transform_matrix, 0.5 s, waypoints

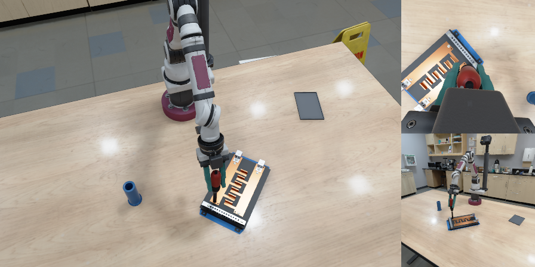R 463 -10 158, 33 0 -94, 0 -100 0, 30. Camera 839 -153 972, -57 15 -81, 29 96 -2
matrix: 0.943 0.001 0.333 0.463 0.001 -1.000 0.000 -0.010 0.333 0.000 -0.943 0.158; gripper: 0.030

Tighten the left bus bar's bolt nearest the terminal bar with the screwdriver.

matrix: 0.942 -0.001 0.335 0.462 0.000 -1.000 -0.001 -0.010 0.335 0.001 -0.942 0.151; gripper: 0.000
